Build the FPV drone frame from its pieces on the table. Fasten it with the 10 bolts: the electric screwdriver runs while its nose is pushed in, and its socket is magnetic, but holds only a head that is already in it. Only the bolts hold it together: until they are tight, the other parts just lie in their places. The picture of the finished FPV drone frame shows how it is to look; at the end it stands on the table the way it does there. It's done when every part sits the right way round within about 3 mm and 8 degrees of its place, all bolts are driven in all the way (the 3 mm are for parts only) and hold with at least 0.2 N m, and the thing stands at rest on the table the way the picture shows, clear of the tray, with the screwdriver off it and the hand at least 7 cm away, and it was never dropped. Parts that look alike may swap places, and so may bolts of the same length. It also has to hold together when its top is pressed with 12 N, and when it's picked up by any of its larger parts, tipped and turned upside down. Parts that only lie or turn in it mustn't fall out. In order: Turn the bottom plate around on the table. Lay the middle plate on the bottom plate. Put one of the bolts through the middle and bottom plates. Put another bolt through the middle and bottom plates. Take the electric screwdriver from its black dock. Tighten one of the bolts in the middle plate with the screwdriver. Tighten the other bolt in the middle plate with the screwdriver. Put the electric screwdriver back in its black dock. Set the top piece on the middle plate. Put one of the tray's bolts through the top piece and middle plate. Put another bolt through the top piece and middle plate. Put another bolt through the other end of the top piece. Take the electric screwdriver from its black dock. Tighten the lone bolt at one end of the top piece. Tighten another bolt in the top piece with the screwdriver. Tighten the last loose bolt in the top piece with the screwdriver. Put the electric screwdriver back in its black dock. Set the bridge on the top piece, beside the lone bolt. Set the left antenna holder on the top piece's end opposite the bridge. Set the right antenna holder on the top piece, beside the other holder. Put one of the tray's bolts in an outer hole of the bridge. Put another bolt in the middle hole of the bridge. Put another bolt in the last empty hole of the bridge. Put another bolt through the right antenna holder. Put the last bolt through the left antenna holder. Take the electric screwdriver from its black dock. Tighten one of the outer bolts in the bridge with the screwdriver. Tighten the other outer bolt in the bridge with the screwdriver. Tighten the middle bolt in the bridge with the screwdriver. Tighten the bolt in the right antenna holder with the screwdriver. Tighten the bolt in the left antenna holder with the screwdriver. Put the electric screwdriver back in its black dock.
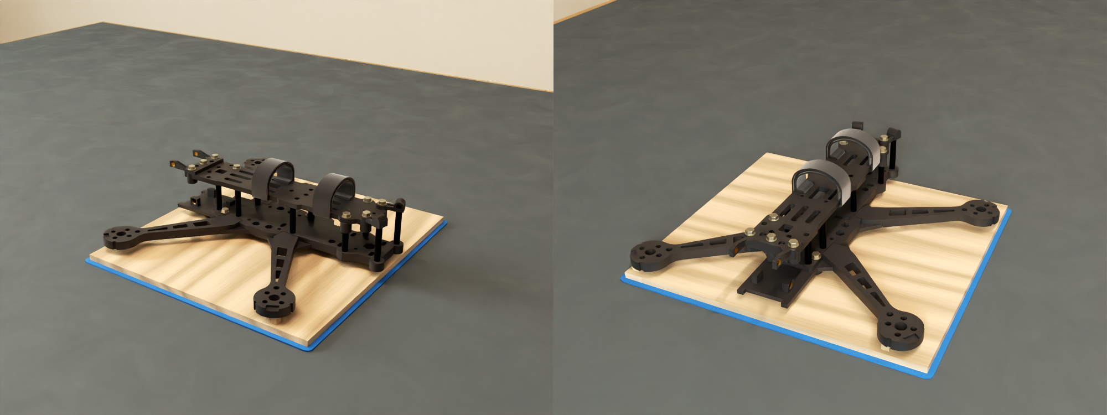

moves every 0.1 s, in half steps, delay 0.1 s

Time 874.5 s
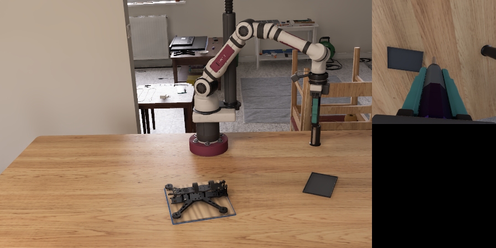C523 R606658615500600501545499589028

R433500416499530502500
R427500419497530501500
R423500424497530501500
R421500427499530502500
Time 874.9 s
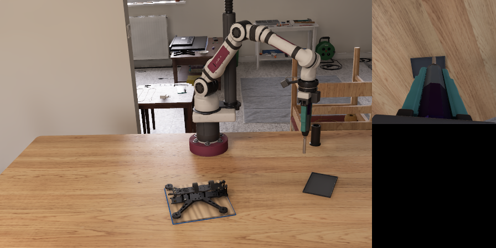C523 R591659598501600501563499578028

R418502432499530502500
R416502436499530502500
R411502440499530502500
R408500443499530502500
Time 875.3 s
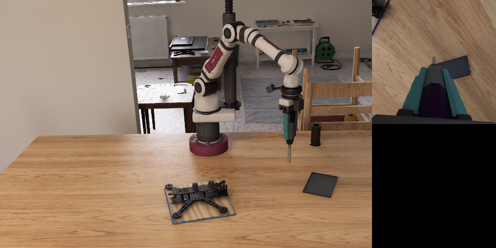C523 R574659584501600501578499562028

R405500448499530502500
R403498454499530502500
R401500457499530502500
R399500463501530503500
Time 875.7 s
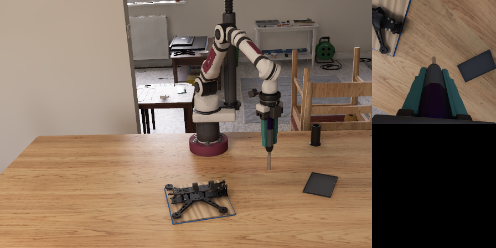C523 R554659573501600501590498543028

R398500469501530503500
R396500475499532502500
R397500481499532502500
R395500487501530503500
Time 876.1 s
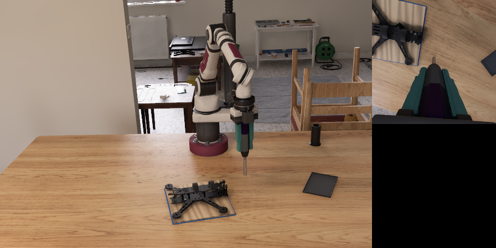C523 R532659567501600501598498522028

R393500490501530503500
R391500497499530502500
R392500502499530502500
R395500509501530503500
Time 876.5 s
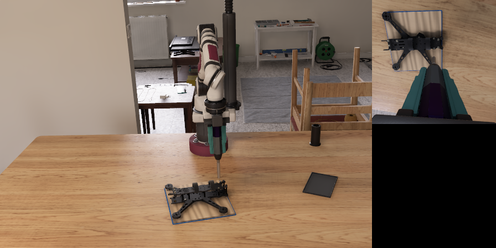C523 R512660566502600501600498503028

R395500513501532503500
R395502516501530503500
R404504517501528503500
R421510517501524503500
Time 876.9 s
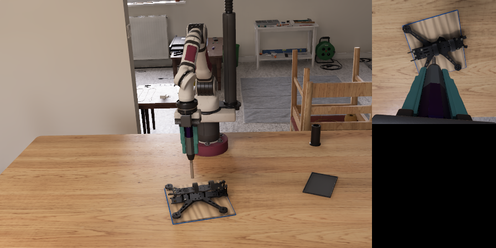C523 R490660568501600500598499481028

R441520516499518502500
R461526512499512502500
R481528507
R493526503502502501500
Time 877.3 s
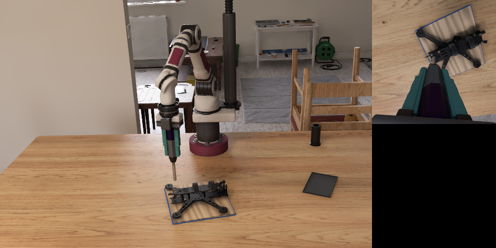C523 R476665572501600500594499467028

R500518500
R500510500
hold
R500500500
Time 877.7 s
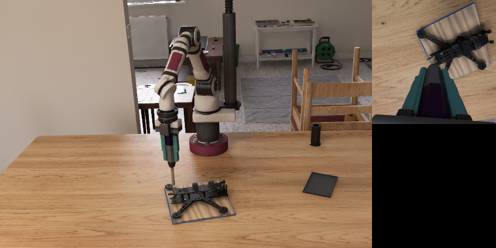C523 R476668572500600500594500467028

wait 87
R500500500
R501504503
R501508503497500501500
R501506503
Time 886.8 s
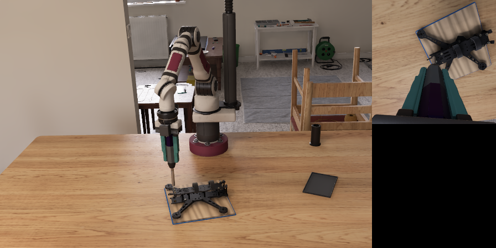C523 R476669572500600500594500467028

R499504502
R500504500
R500504500
R500504500
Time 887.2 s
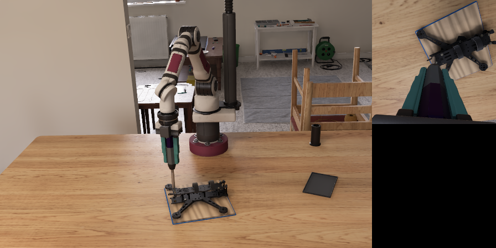C523 R476671572500600499594500467028

R500506500
R500508500
hold
hold
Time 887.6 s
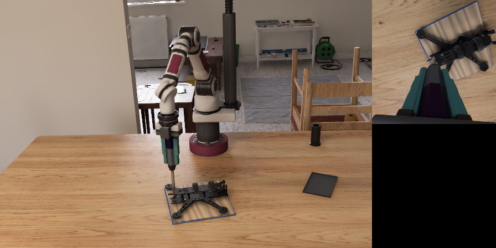C523 R476671572500600499594500467028

R500506500
hold
hold
hold
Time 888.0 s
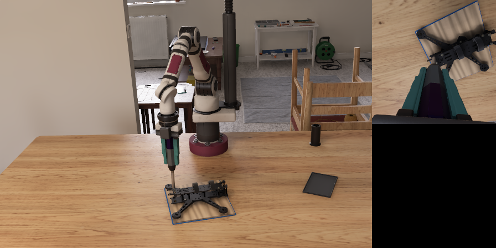C523 R476672572500600499594500467028

R500506500
hold
hold
hold
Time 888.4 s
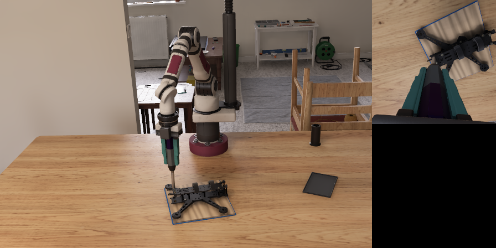C523 R476672572500600499594500467028

R500506500
hold
hold
hold
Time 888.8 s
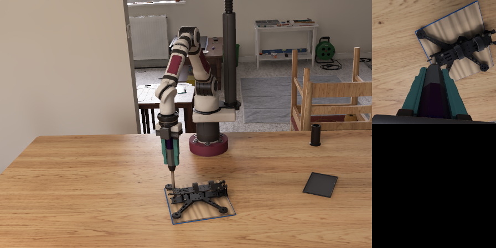C523 R476672572500600499594500467028

hold
R500506500
hold
hold
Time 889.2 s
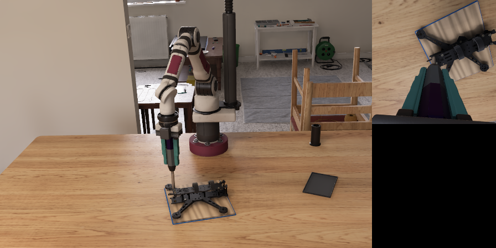C523 R476672572500600499594500467028

hold
hold
hold
hold
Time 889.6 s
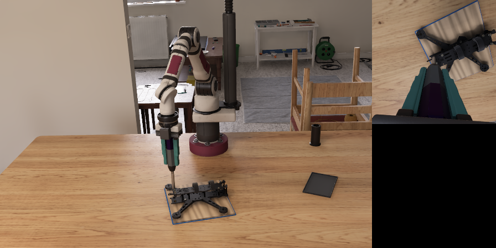C523 R476672572500600499594500467028

hold
hold
hold
hold
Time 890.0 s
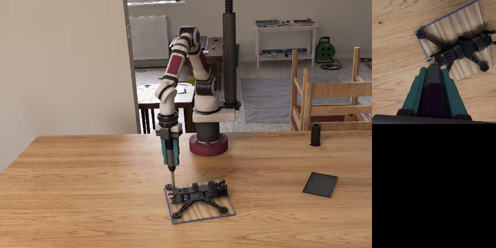C523 R476672572500600499594500467028

hold
hold
hold
hold
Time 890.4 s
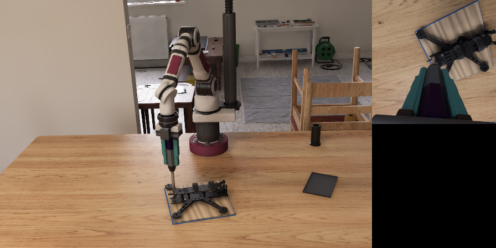C523 R476672572500600499594500467028

hold
hold
hold
hold
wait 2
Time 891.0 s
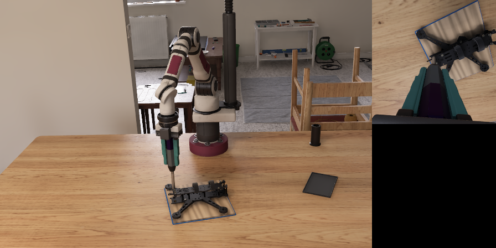C523 R476672572500600499594500467028

hold
hold
hold
hold
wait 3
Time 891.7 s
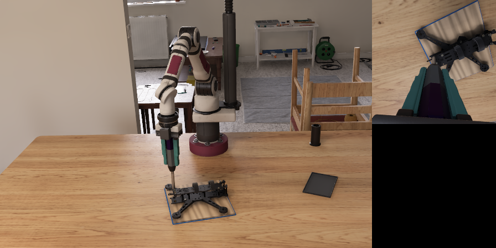C523 R476672572500600499594500467028

hold
hold
hold
hold
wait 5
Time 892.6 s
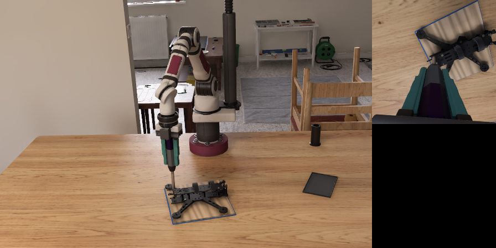C523 R476672572500600499594500467028

hold
hold
hold
hold
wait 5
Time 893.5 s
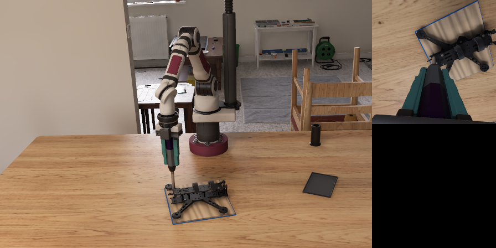C523 R476672572500600499594500467028

hold
hold
hold
hold
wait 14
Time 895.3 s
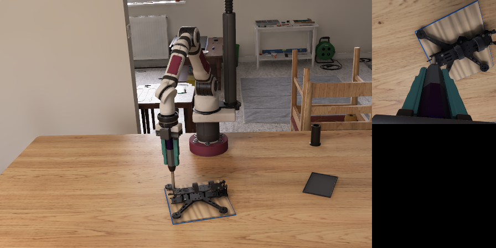C523 R476672572500600499594500467028

hold
hold
hold
hold
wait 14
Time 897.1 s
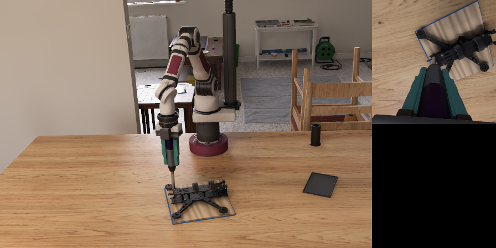C523 R476672572500600499594500467028

hold
hold
hold
hold
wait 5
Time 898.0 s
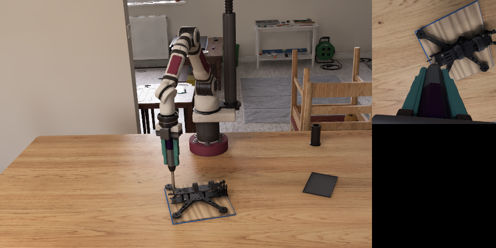C523 R476672572500600499594500467028

hold
hold
hold
hold
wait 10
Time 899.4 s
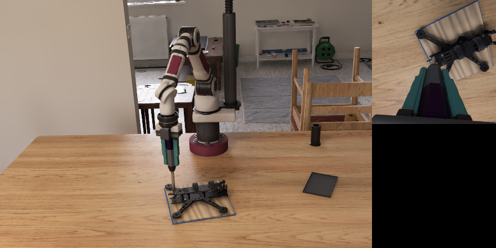C523 R476672572500600499594500467028

hold
hold
hold
hold
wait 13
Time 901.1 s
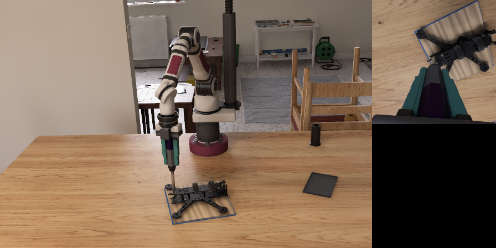C523 R476672572500600499594500467028

hold
hold
hold
hold
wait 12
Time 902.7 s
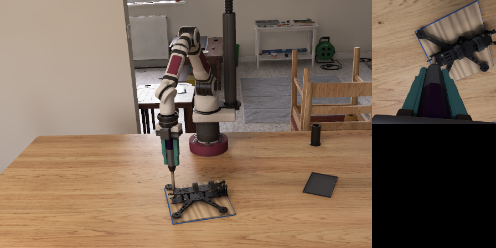C523 R476672572500600499594500467028

hold
hold
hold
hold
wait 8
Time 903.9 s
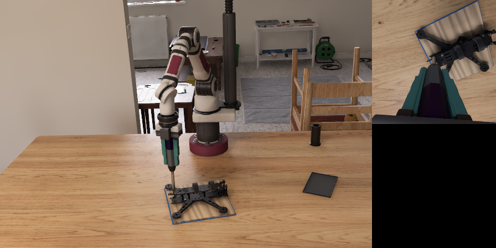C523 R476672572500600499594500467028

hold
hold
hold
hold
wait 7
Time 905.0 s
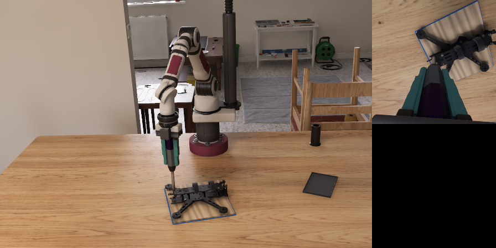C523 R476672572500600499594500467028

hold
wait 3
R500506500
hold
hold
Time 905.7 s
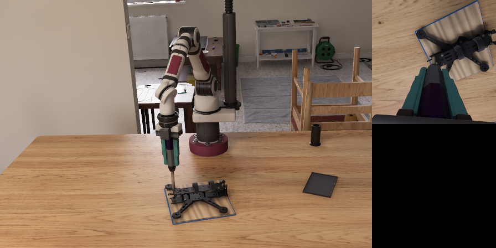C523 R476672572500600499594500467028

hold
hold
hold
hold
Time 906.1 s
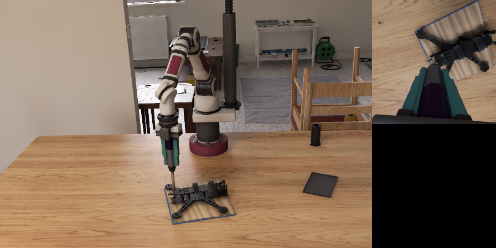C523 R476672572500600499594500467028

hold
R500506500
hold
hold
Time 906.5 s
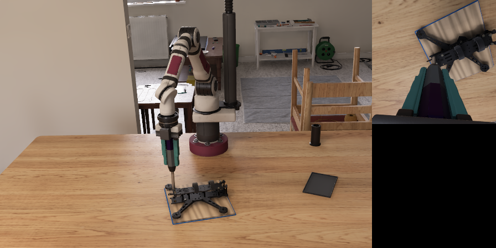C523 R476673572500600499594500467028

hold
hold
hold
hold
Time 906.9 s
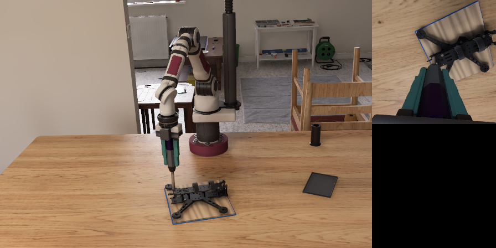C523 R476673572500600499594500467028

hold
R500506500
hold
hold
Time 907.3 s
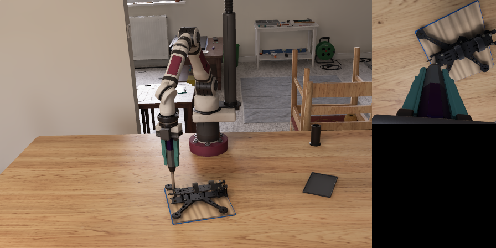C523 R476673572500600499594500467028

hold
hold
hold
R500506500
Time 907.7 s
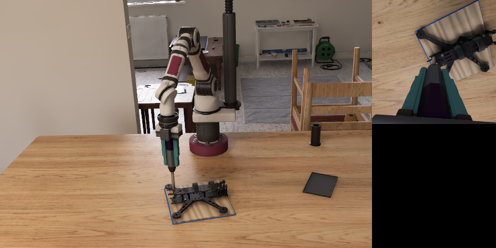C523 R476673572500600499594500467028

hold
hold
hold
hold
